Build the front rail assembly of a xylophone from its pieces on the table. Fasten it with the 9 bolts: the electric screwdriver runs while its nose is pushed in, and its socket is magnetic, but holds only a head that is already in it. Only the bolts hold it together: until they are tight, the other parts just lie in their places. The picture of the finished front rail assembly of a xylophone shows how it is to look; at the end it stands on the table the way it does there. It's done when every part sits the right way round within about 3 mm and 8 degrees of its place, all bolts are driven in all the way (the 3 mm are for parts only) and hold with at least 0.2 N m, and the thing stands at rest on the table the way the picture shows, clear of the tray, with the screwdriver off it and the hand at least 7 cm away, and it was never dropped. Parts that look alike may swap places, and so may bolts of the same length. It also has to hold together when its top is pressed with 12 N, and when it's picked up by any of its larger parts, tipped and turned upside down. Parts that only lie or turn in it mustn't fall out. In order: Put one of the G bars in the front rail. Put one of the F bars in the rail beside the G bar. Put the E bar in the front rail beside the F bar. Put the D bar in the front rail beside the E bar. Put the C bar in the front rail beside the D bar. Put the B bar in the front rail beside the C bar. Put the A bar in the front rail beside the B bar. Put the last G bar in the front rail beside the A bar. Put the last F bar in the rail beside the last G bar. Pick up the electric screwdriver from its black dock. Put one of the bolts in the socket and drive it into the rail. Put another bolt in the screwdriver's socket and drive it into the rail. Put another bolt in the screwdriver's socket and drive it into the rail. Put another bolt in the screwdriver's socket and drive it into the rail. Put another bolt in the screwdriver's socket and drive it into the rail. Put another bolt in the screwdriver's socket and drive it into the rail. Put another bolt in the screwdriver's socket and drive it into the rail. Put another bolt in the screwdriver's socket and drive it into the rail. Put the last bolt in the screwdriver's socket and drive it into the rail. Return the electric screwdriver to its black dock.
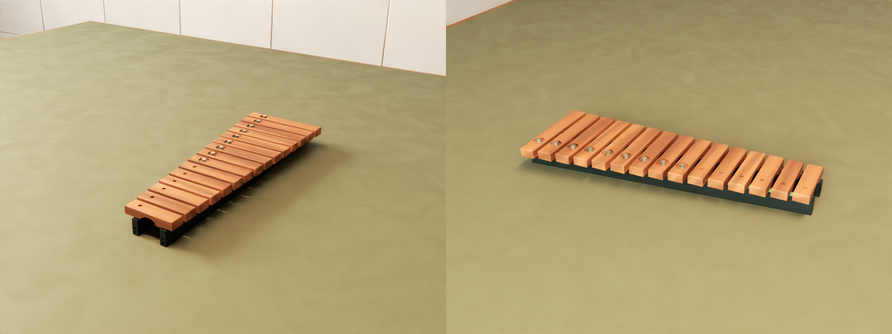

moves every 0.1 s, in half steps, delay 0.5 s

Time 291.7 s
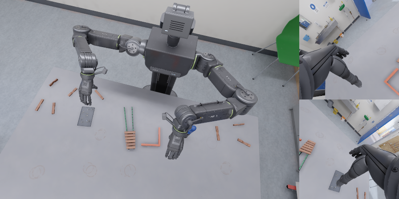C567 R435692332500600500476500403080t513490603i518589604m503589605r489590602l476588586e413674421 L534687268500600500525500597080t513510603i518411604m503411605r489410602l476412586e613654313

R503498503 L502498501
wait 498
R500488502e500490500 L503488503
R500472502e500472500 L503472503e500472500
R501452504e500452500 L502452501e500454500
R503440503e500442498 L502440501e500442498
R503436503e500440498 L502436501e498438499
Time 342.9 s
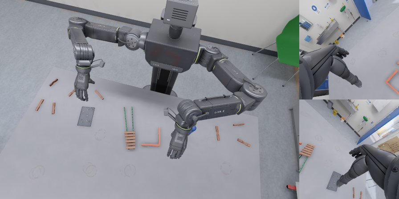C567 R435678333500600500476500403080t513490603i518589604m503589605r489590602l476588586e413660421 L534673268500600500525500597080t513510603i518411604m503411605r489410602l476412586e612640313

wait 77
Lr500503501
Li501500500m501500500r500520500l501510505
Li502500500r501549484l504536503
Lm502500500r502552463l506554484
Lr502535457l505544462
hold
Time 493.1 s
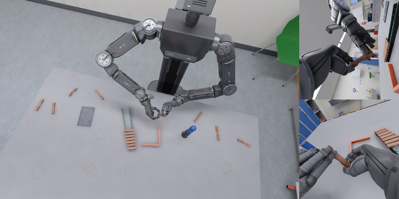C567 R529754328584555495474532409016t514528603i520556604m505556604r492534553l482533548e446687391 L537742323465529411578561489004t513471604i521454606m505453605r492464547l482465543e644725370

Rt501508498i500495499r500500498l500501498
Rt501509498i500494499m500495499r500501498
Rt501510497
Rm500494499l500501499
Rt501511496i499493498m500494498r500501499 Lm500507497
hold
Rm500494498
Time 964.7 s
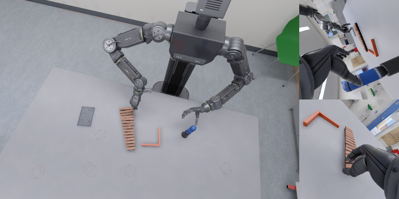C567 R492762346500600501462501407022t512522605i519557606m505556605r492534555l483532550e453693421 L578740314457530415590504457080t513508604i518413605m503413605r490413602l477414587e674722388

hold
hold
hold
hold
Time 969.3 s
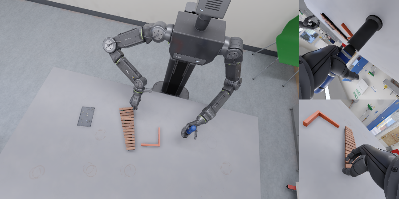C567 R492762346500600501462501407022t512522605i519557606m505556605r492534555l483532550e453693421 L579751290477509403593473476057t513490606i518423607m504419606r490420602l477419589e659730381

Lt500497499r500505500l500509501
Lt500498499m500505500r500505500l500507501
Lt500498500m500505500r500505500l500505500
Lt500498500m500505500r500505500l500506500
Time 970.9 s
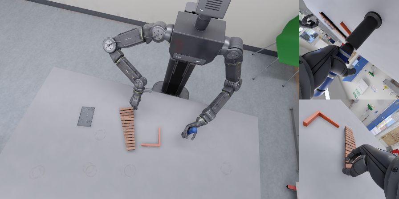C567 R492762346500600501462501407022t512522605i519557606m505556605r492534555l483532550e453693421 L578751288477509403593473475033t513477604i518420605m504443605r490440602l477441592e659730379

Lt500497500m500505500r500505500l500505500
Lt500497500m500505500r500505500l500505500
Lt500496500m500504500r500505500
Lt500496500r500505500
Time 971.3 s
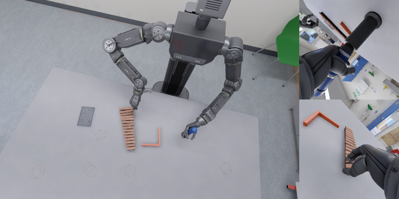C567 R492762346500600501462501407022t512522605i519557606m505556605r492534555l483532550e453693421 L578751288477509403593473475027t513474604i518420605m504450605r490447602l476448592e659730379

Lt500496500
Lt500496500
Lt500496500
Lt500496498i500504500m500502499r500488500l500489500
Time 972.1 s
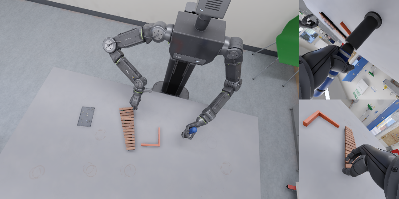C567 R492762346500600501462501407022t512522605i519557606m505556605r492534555l483532550e453693421 L578751288477509403593473475015t513467604i518420605m504458605r490458602l477456592e659730379

Lt501488494i500510499m501505498r500502500l500502500
Lt501489495i500507499
Lm500505498
Lt501487493i500503500
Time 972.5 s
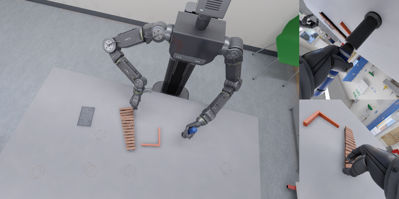C567 R492762346500600501462501407022t512522605i519557606m505556605r492534555l483532550e453693421 L578751288477509403593473475000t514455600i517429606m503462604r490447602l477445592e659730379

hold
hold
Lt500487493
Lm500506497
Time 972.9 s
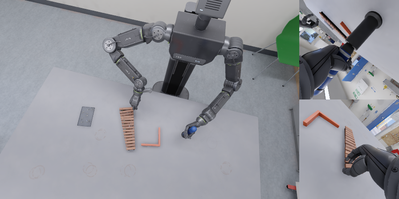C567 R492762346500600501462501407022t512522605i519557606m505556605r492534555l483532550e453693421 L578751288477509403593473476000t515451598i517437605m504465602r490447602l477445592e658730380

hold
Lt499488494
Li501504500
hold
Lm500505497
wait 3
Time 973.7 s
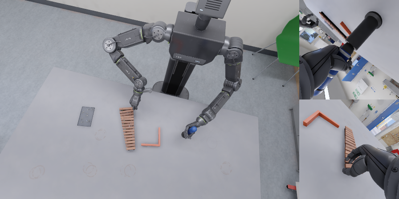C567 R492762346500600501462501407022t512522605i519557606m505556605r492534555l483532550e453693421 L578751288477509403593473476000t514453599i518437605m504466603r490448602l477446592e658730380

hold
Lt499488494
hold
Lm500504498
hold
Li500504499
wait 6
Lt499489494
hold
Lt499489495
hold
Lt499490495
Lt500489494
hold
Lt499490495
hold
Lt499491496
hold
hold
Lt499490495
hold
hold
hold
hold
Lm500505497
hold
hold
Li500504500
Rt500496501i500506501m500497498
Rt500486502i498517502m499486487
Rt500475500i497526500m500482473
Rt500472498i496526497m501484466
Rt501479497i495517496m501494472
Rm500499486
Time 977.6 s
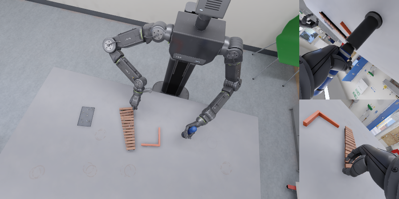C567 R492762346500600501462501407022t512522605i519557606m505556605r492534555l483532550e453693421 L578751288478509403593473476000t514453600i518438604m504466602r490448602l477446592e658731380

Rm500499495
Rm500500497 Lm500504498
hold
hold
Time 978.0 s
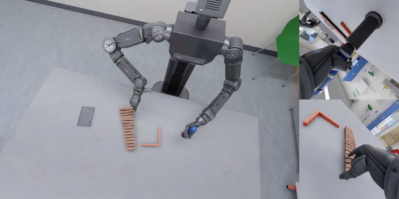C567 R492762346500600501462501407046t512501606i517581606m505538580r492534555l483532550e453693421 L578751288478509403593473476000t514453600i518439604m504466602r490448602l477446592e658731380

Rm500500499
hold
hold
hold
hold
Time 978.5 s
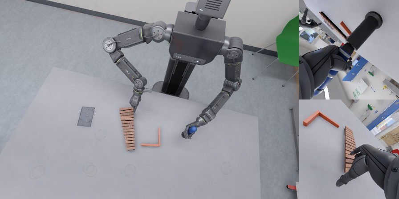C567 R492762346500600501462501407061t513490603i513589604m505537563r492534555l483532550e453693421 L578751288478509403593473476000t514453600i518439604m504466602r490448602l477446592e658731380

hold
hold
hold
hold
hold
hold
hold
hold
hold
hold
hold
hold
hold
hold
hold
hold
hold
hold
Lt500490495
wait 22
R504500493t500504501i500491500 L502490501
R508504473500496500500t500508500i500485492 L504466501e494506508
R511506448500494500500t500511496i500483488e510522460 L504436499
R516508424498490500500t500513490i500488488 L501408498
R520510408498488500500t499513487i500490493 L500392498
R522512401498486500500t500512490i501490498 L497386497
R523512397498484500500t500511495i501489500 L497382497503498503500e472506478
R523514397498486500500t501511498i501488500 L495376495508494508500
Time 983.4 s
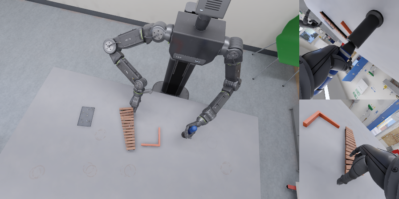C567 R492763343500600502463502407049t513495604i513576601m505537563r492534555l483532550e453694420 L579748288477509403593473476000t514453600i518439604m504466602r490448602l477446592e658731380

R521514396498486500500t502511499i501492500 L490366492514490513500
R519512396498486500500t501509500i501495500 L485362491517486516500e427504442
R519512398498484500500t501506500i501497500 L482360488518484520500
R522512399498486500500t500506500i500498500 L481360484520484522500
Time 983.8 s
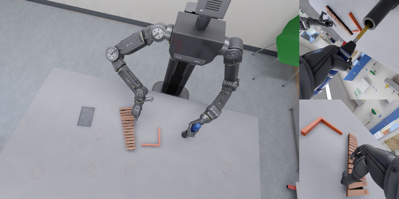C567 R495765328500600502470502405026t513511592i514563591m505537563r492534555l483532550e457700410 L578730287477509403593472475000t514453600i518439604m504466602r490448602l477446592e656732380

R522512408498486500500t499496499i500497499 L480362480521482524500e409472404
R518508419498488500500t500500498i501494497m500500498r500500498l500500498 L480364478523482525500e427454393
R515504438t500503497i501492496m500500497 L478372479525480527500e451436389
R508500465496496501500i501493497r500500497 L476388479528480528500e473426395
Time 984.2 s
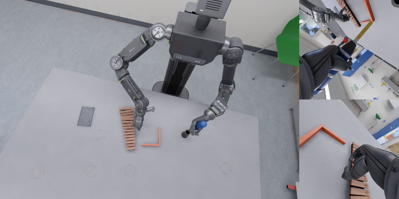C567 R499768309500600502478502402009t514523591i515553592m505537562r492534555l483532550e464705397 L576708286481515403596481479000t514453600i518439604m504466602r490448602l477446592e647733373

R505500486t501505499m500500497l501500498 L478414477528478530500e482430414
Rt500498502i499506503m500500502r500500502l500500501 L476446477528478530500e483448440
Rt500499502m500500502r500500502 L475480475528478530500e485468465
Rt500499502m500500502 L472518472526478530500e493490487
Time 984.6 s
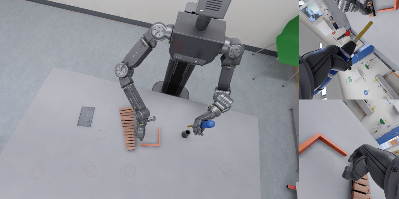C567 R502770294500600502486502401006t514524590i516549590m505537561r492534554l483532549e472707384 L573685282489525404599497488000t514453600i518439604m504466602r490448602l477446592e633729358

Rm500500502r500500501l500500501 L474554472526478530500
R500498502 L477588473526480530500t499490495e503528528
L479610476526480528500
L483622482523482525500e510540547
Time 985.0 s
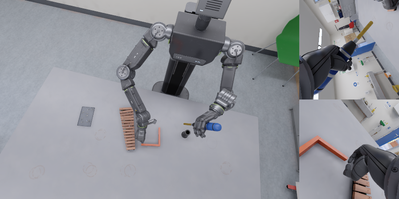C567 R503771290500600501488501401001t515528589i516547590m505536560r492534553l483532548e475707380 L569673277496540408599515502000t514453600i518439604m504466602r490448602l477446592e629717342

L484626486520484522500e512538546
L482632488519486518500
L484634487517488518500e510530541
L485634489517488516500
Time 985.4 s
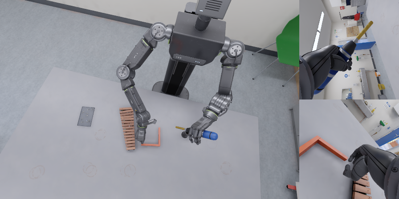C567 R503771290500600500487500401004t515527591i515551591m505536562r492534555l483532550e475707381 L564683272499553415593531518000t514453600i518440604m504466602r490448602l477446592e627718342

L489632490515490517500e505524536
L490634492515490517500e504520530
L492634494514490515500e507512521
L492634494514490515500
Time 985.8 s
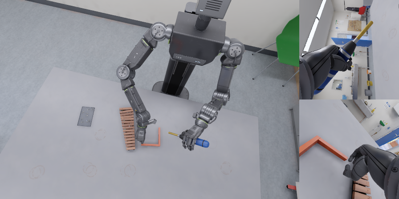C567 R503771290500600500487500401004t515527591i515551591m505536562r492534555l483532550e475707381 L561705269499563423586539532000t514453600i518440604m504466602r490448602l477446592e628724350

L492624494514490513500
L493606498511492512500
L496576499508496508500
L499544502
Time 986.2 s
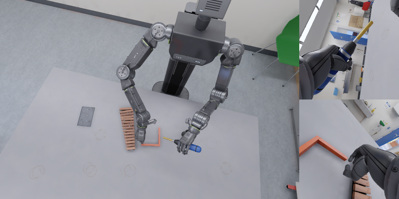C567 R503771290500600500487500401004t515527591i515551591m505536562r492534555l483532550e475707381 L559727266498570429579545541000t514453600i518440604m504466602r490448602l477446592e629729356

hold
hold
hold
hold
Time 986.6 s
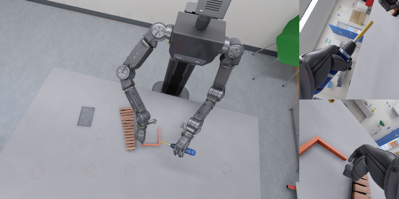C567 R503771290500600500487500401004t515527591i515551591m505536562r492534555l483532550e475707381 L557748264496575434573547549000t514453600i518440604m504466602r490448602l477446592e626731360

hold
Lm500503498
hold
hold
hold
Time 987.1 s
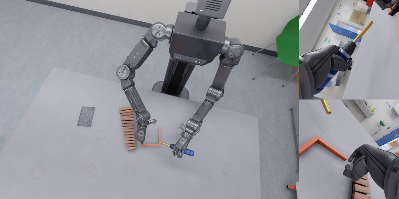C567 R503771290500600500487500401004t515527591i515551591m505536562r492534555l483532550e475707381 L557752264495575435573548550000t514453600i518440604m504466602r490448602l477446592e624732362

B500499499
B501492495
B503481488
B504469480
B505459473
B506450467
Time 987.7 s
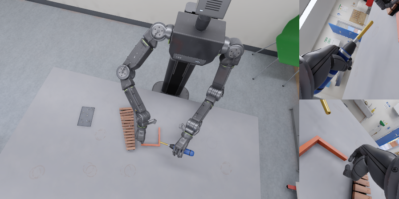C567 R503771290500600500487500401004t515527591i515551591m505536562r492534555l483532550e475707381 L557752264495576435573548550000t514453600i518440604m504466602r490448602l477446592e624732362

B507443462
B508439460
B508438459
B507438459
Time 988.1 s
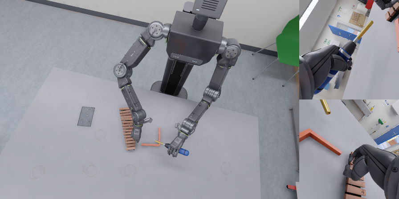C567 R496770293499600500485500401004t515527591i515551591m505536562r492534555l483532550e467707385 L549752265493576435573548548000t514453600i518440604m504466602r490448602l477446592e615732361

B506441460
B506446464
Lm500503499 B506453469
B505463476
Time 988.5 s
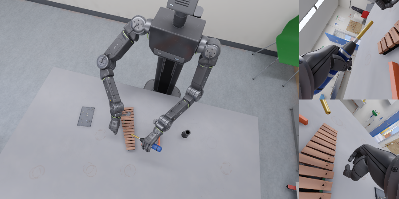C567 R454771307500600500474500404004t515527591i515551591m505536562r492534555l483532550e439707400 L504752274486576436579548539000t514453600i518440604m504466602r490448602l477446592e585732361

B504474483
B502486491
hold
hold
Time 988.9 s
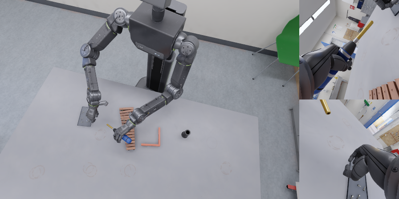C567 R416771327500600500463500407004t515527591i515551591m505536562r492534555l483532550e412707421 L461752288479575438583547529000t514453600i518440604m504466602r490448602l477446592e552732364

hold
hold
hold
hold
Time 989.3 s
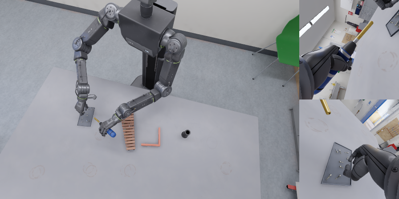C567 R398771337500600500458500409004t515527591i515551591m505536562r492534555l483532550e400707431 L442752296476575439584547525000t514453600i518440604m504466602r490448602l477446592e537732367

hold
hold
hold
hold
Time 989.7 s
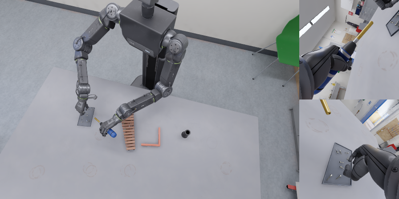C567 R399770337500600500458500409004t515527591i515551591m505536562r492534555l483532550e400707431 L443752295475576439584548525000t514453600i518440604m504466602r490448602l477446592e537732367

hold
hold
hold
hold
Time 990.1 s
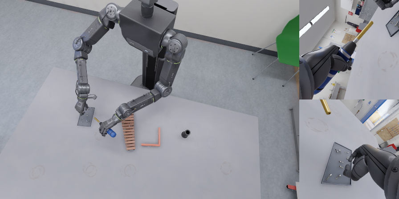C567 R399771337500600500458500409004t515527591i515551591m505536562r492534555l483532550e400707431 L443752295475576439584548525000t514453600i518440604m504466602r490448602l477446592e537732367

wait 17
Lm500504498
hold
hold
Lm500505497
hold
hold
Lm500503498
hold
hold
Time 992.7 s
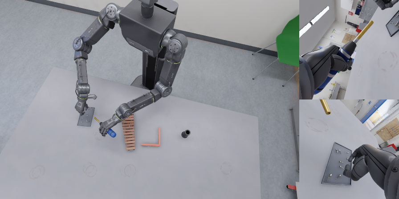C567 R399771337500600500458500409004t515527591i515551591m505536562r492534555l483532550e400707431 L443752295475576439584548525000t515453600i518440604m504466603r490448602l477446592e537732367

hold
hold
R502500501
R500512502
R498530500
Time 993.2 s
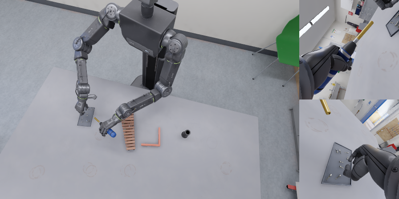C567 R399771337500600500458500409004t515527591i515551591m505536562r492534555l483532550e400707431 L443752295475576439584548525000t514453600i518440604m504466602r490448602l477446592e537732367

R496546501
R496554501
R500548502
R502536501 Lm500503499
R502520501
hold
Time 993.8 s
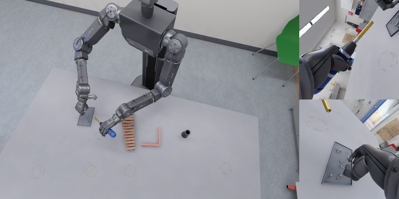C567 R399773337500600500458500409004t515527591i515551591m505536562r492534555l483532550e401707431 L443752295475575439584548525000t514453600i518440604m504466602r490448602l477446592e537732367

R502502501 Lm500504498
hold
Rt500502500i500499500
Rt500505498i500496499m500500499r500500499l500501499
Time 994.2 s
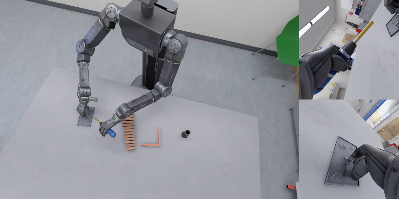C567 R398781337500600500458500409004t515527591i515551591m505536562r492534555l483532550e405711429 L443752295475576439584548525000t514453600i518440604m504466602r490448602l477446592e537732367

Rt501507497i501494497m500500497r500500497l500500498
Rt501508496i501494497
Rt501506498i501495498m500500497l500500498
Rm500500497r500500498l500500498
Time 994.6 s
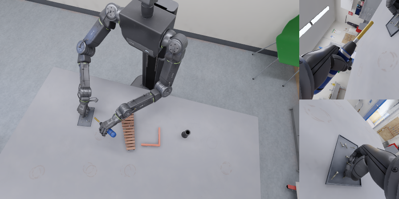C567 R398783337500600500458500409003t515527591i515551591m505536562r492534555l483532550e405711429 L443752295475575439584548525000t514453600i518440604m504466602r490448602l477446592e537732367

Rr500500498
Rt500504498i500496499m500500497r500500498l500500498
Rt500503499i500497500r500500498
Rt500502499i500499500m500500497r500500498l500501498
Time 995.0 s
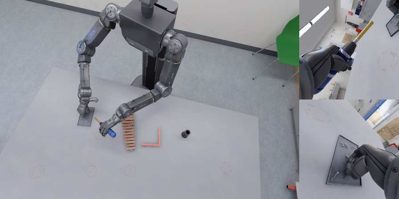C567 R398783337500600500458500409000t515533588i516546589m505536560r492534553l483533548e405711428 L443752295475576439584548525000t514453600i518440604m504466602r490448602l477446592e537732367

Rt500501500m500501498r500501498
Ri500500501m500501500r500501499l500501500
Rt500499500m500500502r500501501
Ri500501501m500500503r500500503l500500502
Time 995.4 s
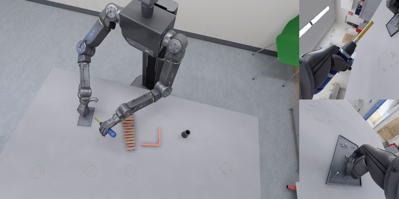C567 R398783337500600500458500409000t515534589i516546590m505536557r492534551l482533546e405711428 L443752295475575439584548525000t514453600i518440604m504466602r490448602l477446592e537732367

Rt500499501m500500503l500500502
Rt500498501m500500503r500499503l500499503
Rt499498501i499502501r500500502
Rm500500502
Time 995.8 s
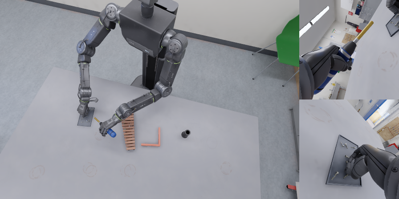C567 R398783337500600500458500409000t515534589i516546590m505537554r492535549l482534544e405711428 L443752295475576439584548525000t514453600i518440604m504466602r490448602l477446592e537732367

Ri499503501m500500502r500500503l500500503
Rl500500502
Rm500500502
Rm500500502
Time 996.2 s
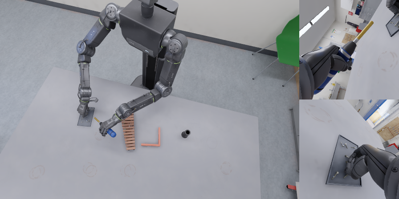C567 R398783337500600500458500409000t515533590i516546591m505537558r492534552l482534547e405711428 L443752295475575439584548525000t514453600i518440604m504466602r490448602l477446592e537732367

hold
Ri499502501
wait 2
Lm500504497
Ri499501502
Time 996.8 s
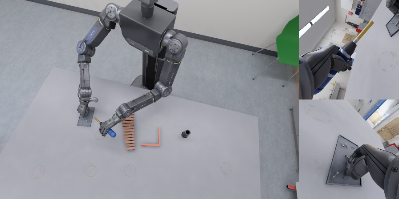C567 R398782337500600500458500409000t514531590i515549592m505537562r492534555l482533550e405711428 L443752295475575439584548525000t514453600i518440604m504467601r490448602l477446592e537732367

hold
Lm500503499
hold
Rt500504500i500496500
R500502502i501495500 Lm500504498
R502504501
Rt500499500i500499500
R503504503t501502498i500498498m500500499r500500499l500500499
Rt501503498i500497498m500500497r500500497l500500498
hold
Rm500500497l501500498
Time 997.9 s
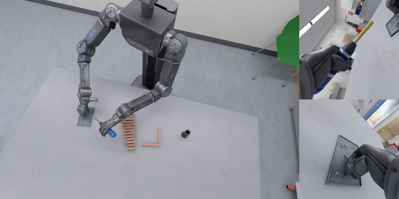C567 R398782336500600500458500409000t514534590i516545592m505537562r492534555l482533550e405711428 L443752295475576439584548525000t514453600i518440604m504466602r490448602l477446592e536732367

Rm500500497r500500498l501500498
Rr500500498
Rm500500497r500500498l500500498
Rr500501498
